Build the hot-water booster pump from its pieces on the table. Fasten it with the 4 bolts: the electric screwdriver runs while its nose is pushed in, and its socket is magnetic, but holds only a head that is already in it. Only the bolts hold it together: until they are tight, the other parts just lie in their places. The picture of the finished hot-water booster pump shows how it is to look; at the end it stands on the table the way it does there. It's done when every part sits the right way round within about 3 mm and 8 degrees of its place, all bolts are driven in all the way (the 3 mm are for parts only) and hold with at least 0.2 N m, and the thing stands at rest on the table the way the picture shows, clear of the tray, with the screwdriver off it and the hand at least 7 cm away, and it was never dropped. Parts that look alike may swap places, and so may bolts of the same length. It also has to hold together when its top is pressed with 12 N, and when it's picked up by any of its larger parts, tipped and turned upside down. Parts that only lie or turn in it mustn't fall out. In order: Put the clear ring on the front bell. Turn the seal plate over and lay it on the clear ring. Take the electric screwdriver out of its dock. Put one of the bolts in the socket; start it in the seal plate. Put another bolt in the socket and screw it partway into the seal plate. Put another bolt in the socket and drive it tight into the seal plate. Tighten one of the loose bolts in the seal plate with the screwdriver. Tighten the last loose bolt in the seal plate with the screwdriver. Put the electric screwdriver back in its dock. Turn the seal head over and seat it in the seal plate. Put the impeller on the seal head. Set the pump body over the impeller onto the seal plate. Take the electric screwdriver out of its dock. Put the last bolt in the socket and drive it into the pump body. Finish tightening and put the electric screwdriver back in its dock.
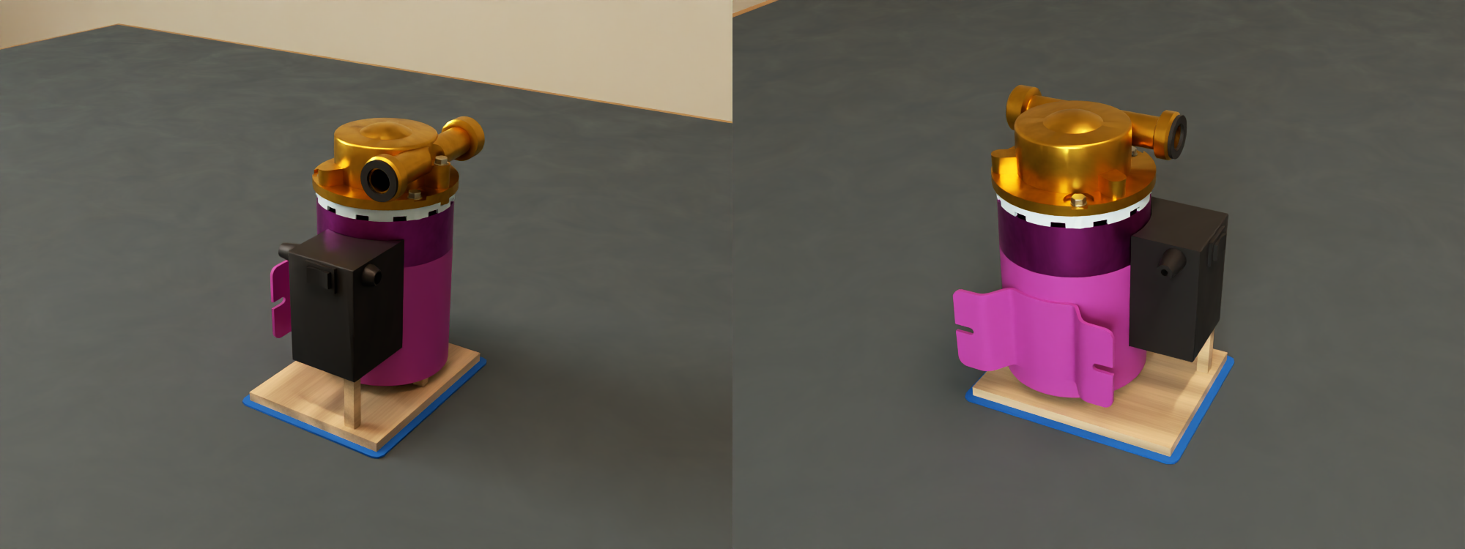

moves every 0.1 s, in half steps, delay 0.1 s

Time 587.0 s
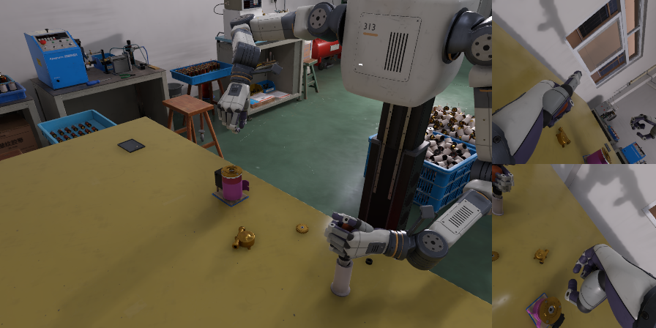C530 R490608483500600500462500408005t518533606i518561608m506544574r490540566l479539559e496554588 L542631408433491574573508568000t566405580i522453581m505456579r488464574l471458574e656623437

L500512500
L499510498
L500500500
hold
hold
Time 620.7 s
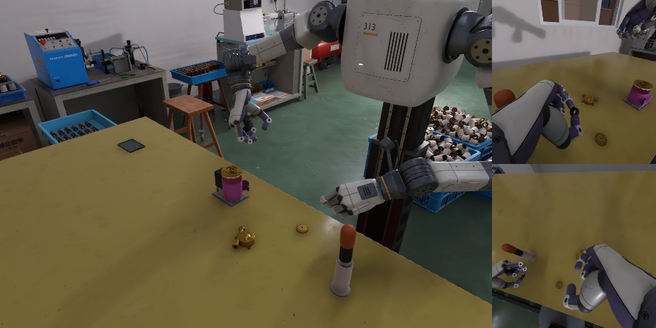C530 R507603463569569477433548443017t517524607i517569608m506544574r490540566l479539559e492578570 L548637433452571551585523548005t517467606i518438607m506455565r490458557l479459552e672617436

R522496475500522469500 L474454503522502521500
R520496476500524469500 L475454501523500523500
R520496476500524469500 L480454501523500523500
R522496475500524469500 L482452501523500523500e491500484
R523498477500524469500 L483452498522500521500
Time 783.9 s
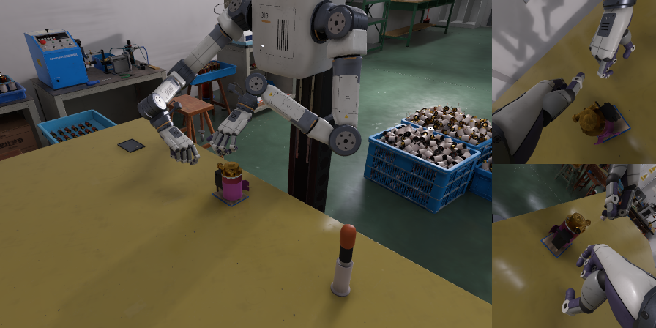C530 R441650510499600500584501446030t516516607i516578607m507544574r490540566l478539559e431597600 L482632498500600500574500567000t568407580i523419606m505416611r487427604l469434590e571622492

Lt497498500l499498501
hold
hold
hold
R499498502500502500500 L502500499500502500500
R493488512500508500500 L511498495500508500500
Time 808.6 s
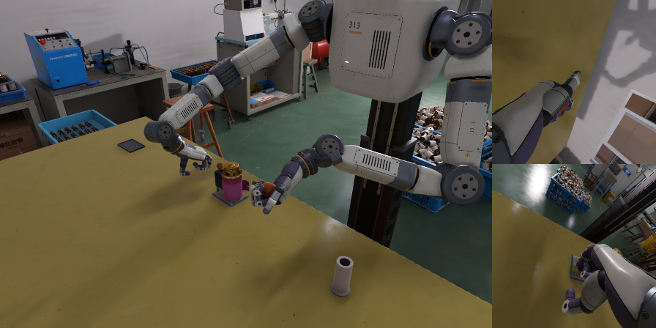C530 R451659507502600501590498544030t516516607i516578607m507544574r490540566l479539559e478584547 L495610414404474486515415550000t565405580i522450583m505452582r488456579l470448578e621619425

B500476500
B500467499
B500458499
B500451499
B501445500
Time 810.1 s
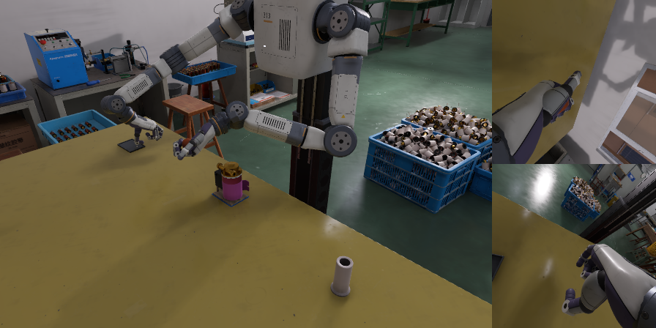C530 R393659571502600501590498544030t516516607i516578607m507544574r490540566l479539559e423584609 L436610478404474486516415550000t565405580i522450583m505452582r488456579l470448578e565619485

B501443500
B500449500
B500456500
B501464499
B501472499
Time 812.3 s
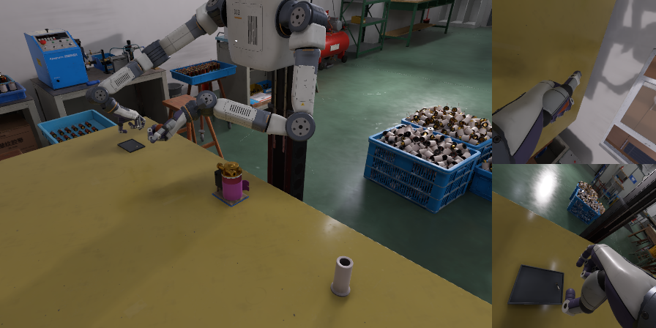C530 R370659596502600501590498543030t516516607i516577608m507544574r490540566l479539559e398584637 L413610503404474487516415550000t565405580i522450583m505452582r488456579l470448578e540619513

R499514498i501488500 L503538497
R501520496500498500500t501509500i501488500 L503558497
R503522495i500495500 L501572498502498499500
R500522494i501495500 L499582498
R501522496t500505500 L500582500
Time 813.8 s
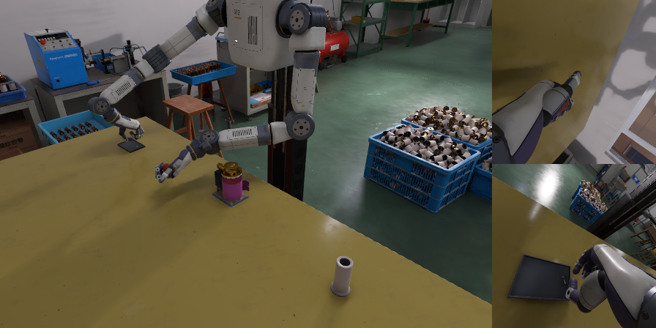C530 R370669595502600501589498545002t517535607i518559608m506544574r490540566l479539559e400588629 L414646502405474485515415550000t565405580i522450583m505452582r488456579l470448578e542625529

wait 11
R501506502500506500500
R501516502499516498500
R500526500499526498500
R499532498498528501500
R499534498498524501500
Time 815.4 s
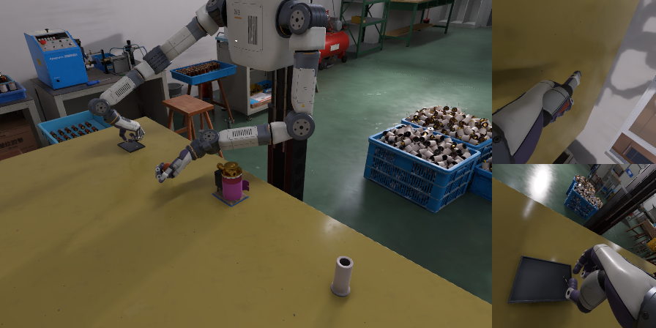C530 R370672595503600501593497536002t517535607i518559608m506544574r490540566l479539559e401589627 L414646502405474485515415550000t565405580i522450583m505452582r488456579l470448578e542625529

R502532499
R502524499500504500500
hold
hold
hold
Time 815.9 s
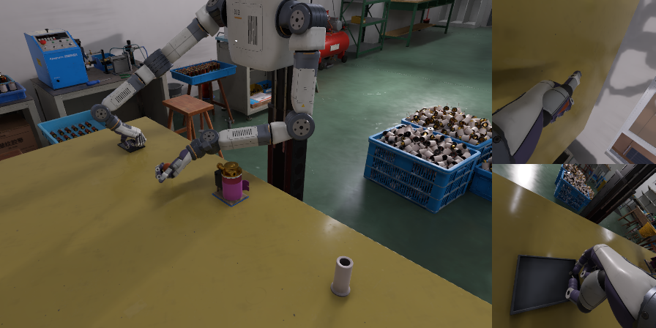C530 R370679594503600500597497525002t517535607i518559608m506544574r490540566l479539559e403591622 L414646502405474485515415550000t565405580i522450583m505452582r488456579l470448578e542625529

hold
hold
R500502500
R500504500
R500506500
R500506500
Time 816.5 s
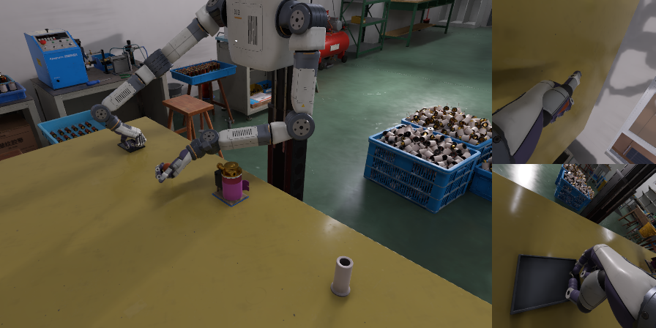C530 R370679594503600500597498525002t517535607i518559608m506544574r490540566l479539559e403591621 L414646502405474485515415550000t565405580i522450583m505452582r488456579l470448578e542625529

R496506499
R491506498
R489506497
R489506497i500500501
hold
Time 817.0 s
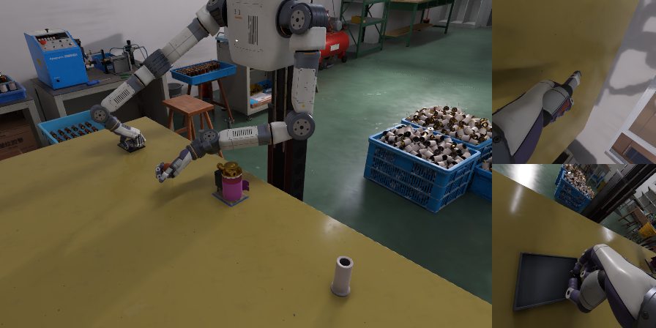C530 R368679594503600500597497526003t517535606i518561608m506544574r490540566l479539559e404589613 L414646502405474485515415550000t565405580i522450583m505452582r488456579l470448578e542625529

Rt500501500i500497500
R498506499t500503499i500498499r500500499
Rt501505498i501496498m500500497r500500497l500500498
R499504498t501506497i501495497l501500497
Rm500500497r500500497
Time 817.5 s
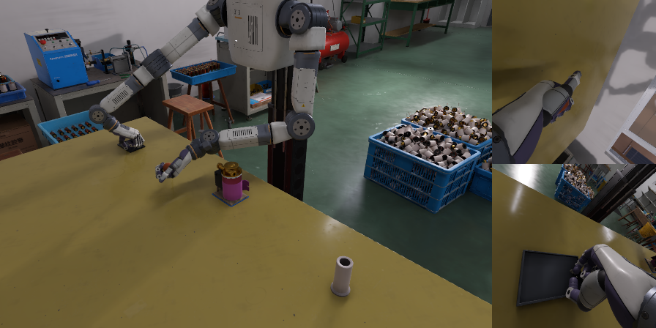C530 R367680594503600500597497526000t517537606i518559607m506544573r490540565l479539559e404589610 L414646502405474485515415550000t565405580i522450583m505452582r488456579l470448578e542625529

R502504501m500500497r500500497l501501497
Rt500501500i500500501m500500497r500500497
R502504501t500500501i500501501m500500497r500500497l500500498
Rm500500497r500501498l500500498
Rt500501500i500499500l500501498
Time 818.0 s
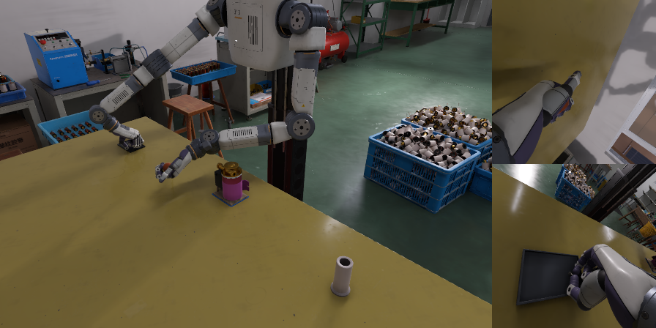C530 R367680594502600500597498525000t518540604i519556606m506544568r490540560l479540555e404589611 L414646502405474485515415550000t565405580i522450583m505452582r488456579l470448578e542625529

R502504501t500502500i500498500m500500498r500501499
Rt500503500i500497500r500501498l500501499
Rt500503499i500497499m500501498l500500499
Rt500504499m500501498l500501498
Ri500497499m500501498r500501498
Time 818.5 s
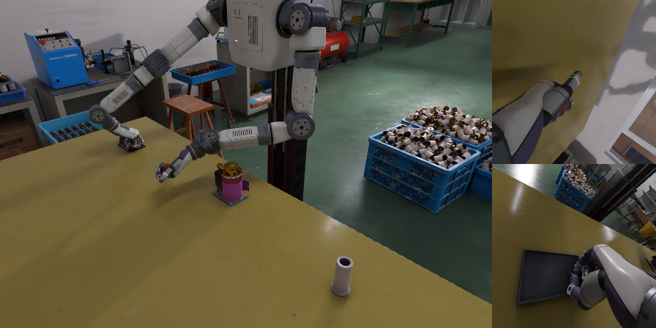C530 R367680594502600500597498525000t518541604i519555606m506544565r490542558l479541552e404589611 L414646502405474485515415550000t565405580i522450583m505452582r488456579l470448578e542625529

hold
Rm500500499
R502506499r499501499
hold
hold
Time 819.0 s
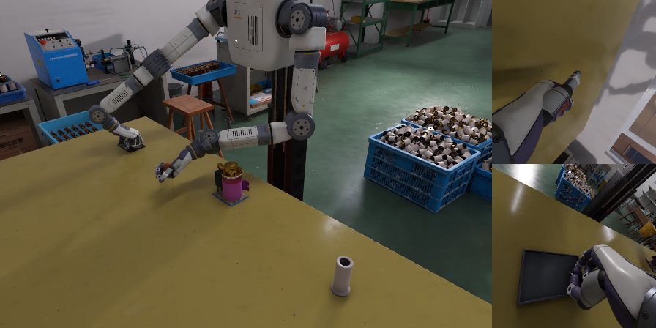C530 R367680594502600500597498525000t518542605i519555606m506545563r490543556l478542551e404589609 L414646502405474485515415550000t565405580i522450583m505452582r488456579l470448578e542625529

Re506510500
R502504499
R502498499
R502492501
R502486501i501496498
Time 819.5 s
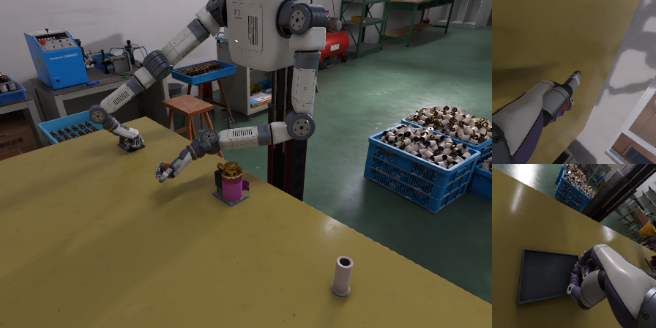C530 R367679594502600500597498526000t518542605i519555607m506545563r490543556l478542551e405592614 L414646502405474485515415550000t565405580i522450583m505452582r488456579l470448578e542625529

R502484501t501504498i501495498
R501484502
R501486502
hold
hold
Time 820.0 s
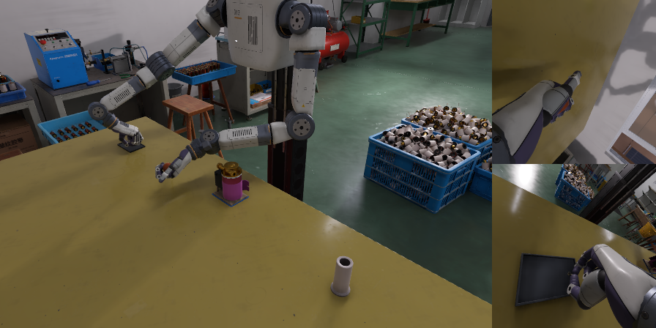C530 R368676594502600500597498526000t518542605i519555607m506545563r490543556l478542551e405593620 L414646502405474485515415550000t565405580i522450583m505452582r488456579l470448578e542625529

hold
hold
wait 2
R501496498500504500500
R507490494500510500500
R512488490500520500500
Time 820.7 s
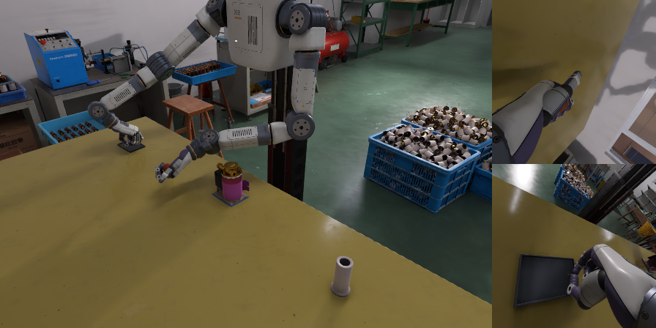C530 R368675593502600500597498522000t518542605i519555607m506545563r490543556l478542551e405594621 L414646502405474485515415550000t565405580i522450583m505452582r488456579l470448578e542625529

R517492487501530502500
R520496484501536502500
R522498483500538500500
R524500481500540500500
R524500481500540500500
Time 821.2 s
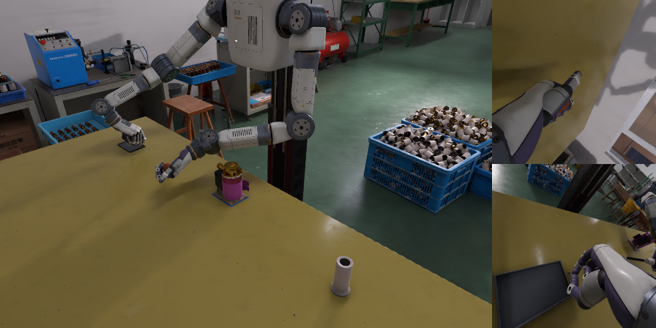C530 R373674589501600500600499492000t518542605i519555607m506545563r490543556l478542551e409599630 L414646502405474485515415550000t565405580i522450583m505452582r488456579l470448578e542625529

R522498483500538500500
R520498484500538500500
R520500482500538500500
R522500482500540500500
R522498482500538500500
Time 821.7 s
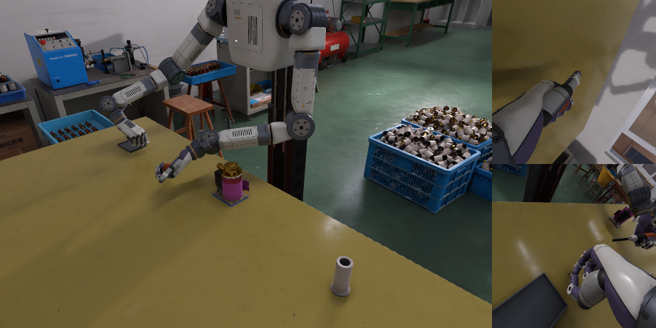C530 R378674585501600500591499459000t518542605i519555607m506545563r490543556l478542551e415604638 L414646502405474485515415550000t565405580i522450583m505452582r488456579l470448578e542625529

R522496482500538500500
R522498482498538501500
R522500483499540502500
R523500485501538502500
R522498483500538500500
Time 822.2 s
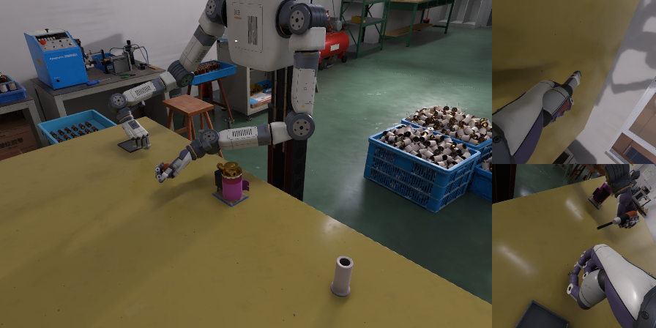C530 R383673580500600500574500433000t518542605i519555607m506545563r490543556l478542551e421608644 L414646502405474485515415550000t565405580i522450583m505452582r488456579l470448578e542625529

R524498481500538500500
R523498479500538500500
R524498481501538502500e544522517
R524498481501540502500t500505497
R522500482500540500500
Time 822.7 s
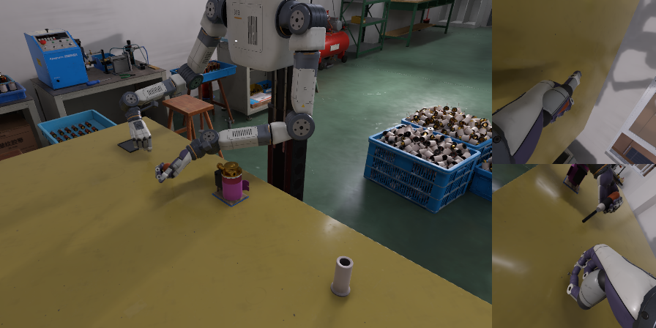C530 R389673576500600501548501412000t518542605i519554607m506545563r490543556l478542551e431613650 L414646502405474485515415550000t565405580i522450583m505452582r488456579l470448578e542625529

R520498482498538499500
R520498482497536497500
R520500484496536493500
R519502485495536489500
R517502487492536488500
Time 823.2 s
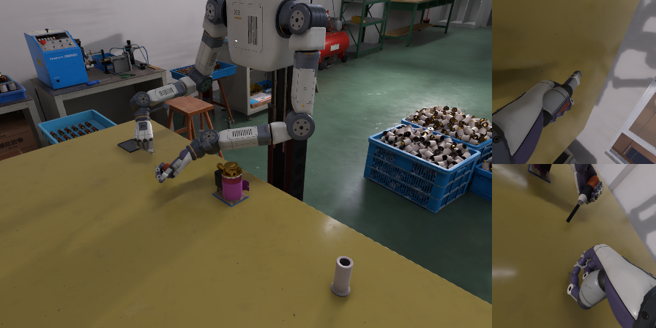C530 R395673571505600497512497401000t518542605i519555607m506545563r490543556l478542551e443618653 L414646502405474485515415550000t565405580i522450583m505452582r488456579l470448578e542625529

R515500486490536488500
R517502485490534488500
R519500485492534486500
R520502488492534486500
R518502489492534486500t501505497
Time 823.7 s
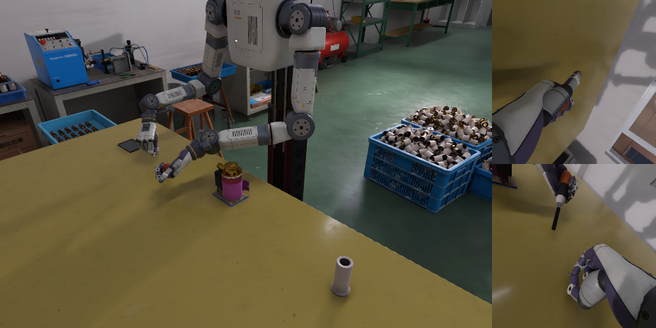C530 R399673567514598487481490402000t518542605i519555607m506545563r490543556l478542551e454622652 L414646502405474485515415550000t565405580i522450583m505452582r488456579l470448578e542625529

R519502486490536486500e556512485
R519500486490536486500
R519502486492534486500
R519502486492534486500e539504500
R519502485492534488500e531500508
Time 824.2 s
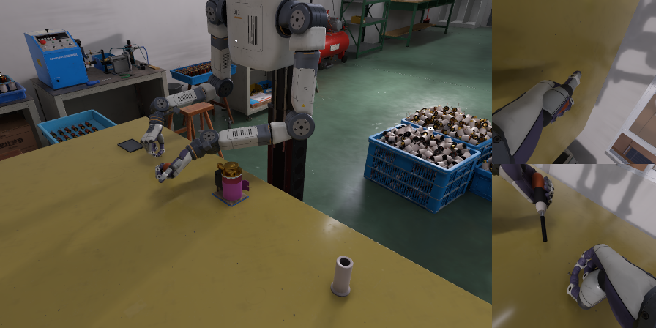C530 R404673562521594473450487414000t518542605i519555607m506545563r490543556l478542551e467624649 L414646502405474485515415550000t565405580i522450583m505452582r488456579l470448578e542625529

R519502486492536488500e532500510
R520502484490536486500e536500503
R520502484490534486500e539500498
R521502486490534486500e542500493
R520500484492534486500e546500487
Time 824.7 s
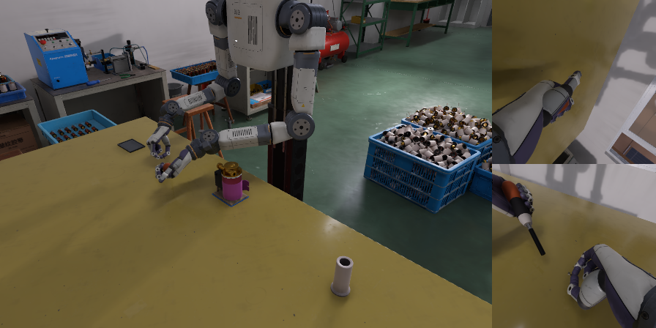C530 R409673558521589459425488435000t518542605i519555607m506545563r490543556l478542551e476624650 L414646502405474485515415550000t565405580i522450583m505452582r488456579l470448578e542625529

R520500484492534486500e551500482
R520500484492536486500e553498475
R522504488492536486500e557496474
R520502488492534488500e554494471
R517502487492532488500e550494470
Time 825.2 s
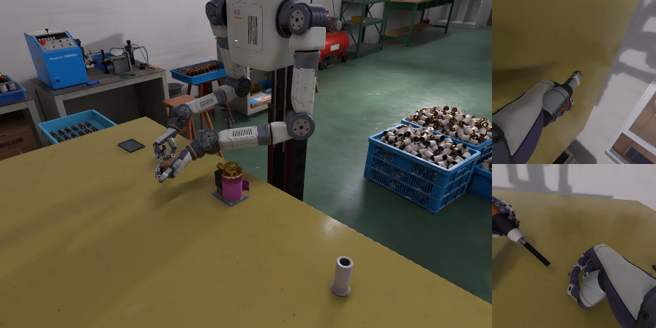C530 R414673554518583448409494459000t518542605i519555607m506545563r490543556l478542551e487624645 L414646502405474485515415550000t565405580i522450583m505452582r488456579l470448578e542625529

R515506488493528489500e542494472
R513512488493524491500e530496479
R511520493496516493500
R505524496e496500501
R500520500
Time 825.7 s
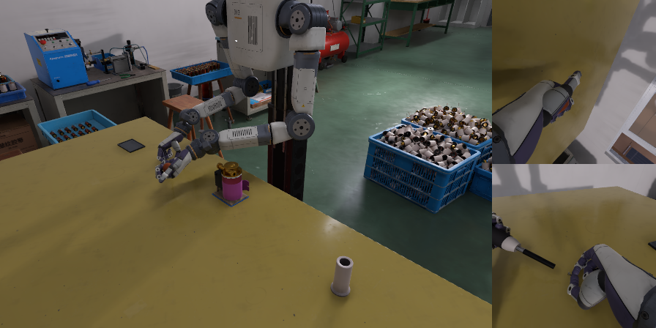C530 R417677551513579440402500478000t518542605i519555607m506545563r490543556l478542551e495623639 L414646502405474485515415550000t565405580i522450583m505452582r488456579l470448578e542625529

hold
hold
R500500500
hold
hold
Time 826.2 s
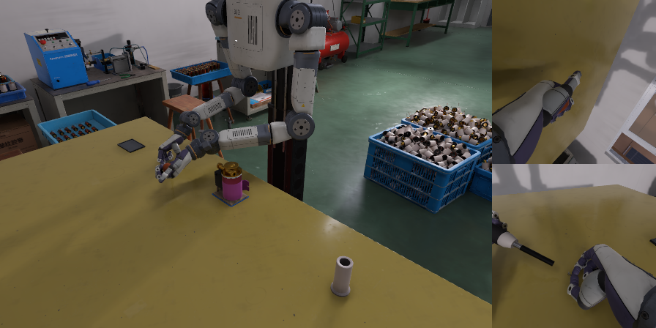C530 R417678551513579440402500478000t518542605i519555607m506545563r490543556l478542551e494623640 L414646502405474485515415550000t565405580i522450583m505452582r488456579l470448578e542624529

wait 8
L498504507
L496512516
L494516524
L494516524501502498500
L496514522
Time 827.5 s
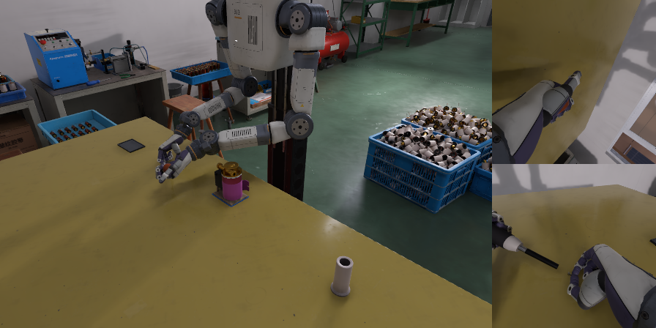C530 R417678551513579440402500478000t518542605i519555607m506545563r490543556l478542551e494623640 L413648505405474485515415550000t565405580i522450583m505452582r488456579l470448578e541625533

L498512515
R500498500 L499506511
L499502504
hold
hold
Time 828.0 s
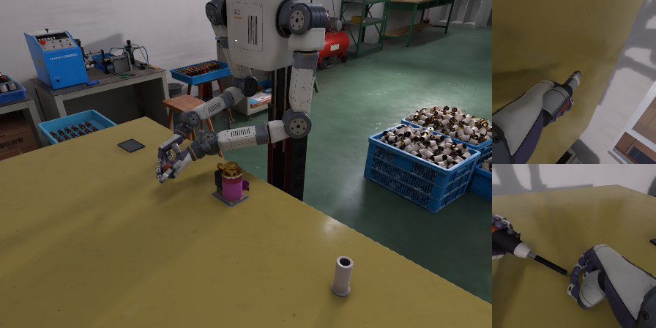C530 R417678551513579440402500478000t518542605i519555607m506545563r490543556l478542551e494623640 L412650508404475486515414549000t565405580i522450583m505452582r488456579l470448578e540625535

hold
L499500502
L499500504
L498500507
hold
L499500504
L499502504
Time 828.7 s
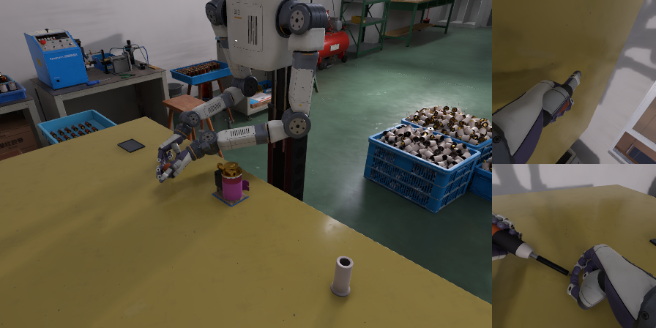C530 R417678551513579440402500478000t518542605i519555607m506545563r490543556l478542551e494623640 L412650509404475486515414549000t565405580i522450583m505452582r488456579l470448578e540625536

L499502504
L499502504
L499502504
L499502504
L499502504
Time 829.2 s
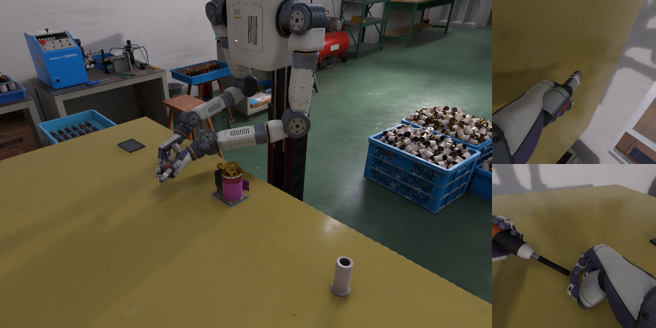C530 R417678552513579440402500478000t518542605i519555607m506545563r490543556l478542551e494623640 L412651510404475486515414549000t566405580i522450583m505452582r488456579l470448578e540625536

L499500504
Ri501496498 L499500504
L499500504
L499502504
L499500504
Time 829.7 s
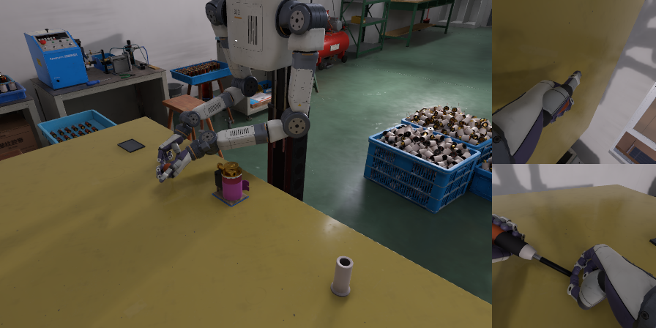C530 R417678552513579440402500478000t518542605i519555607m506545563r490543556l478542551e494623640 L411651511404475486515414549000t566405580i522450583m505452582r488456579l470448578e539625537

Ri500496498 L497500505
L497502505
L499504504
L501502504
L502500506
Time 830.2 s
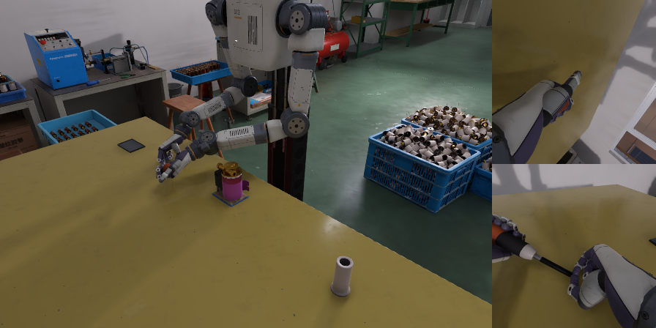C530 R417678552513579440402500478000t517542605i519555607m506545563r490543556l478542551e494623640 L411652511404475486515414549000t566405580i522450583m505452582r488456579l470448578e539625537

L502500506
L502500508
Rt502506497 L502502506
hold
hold
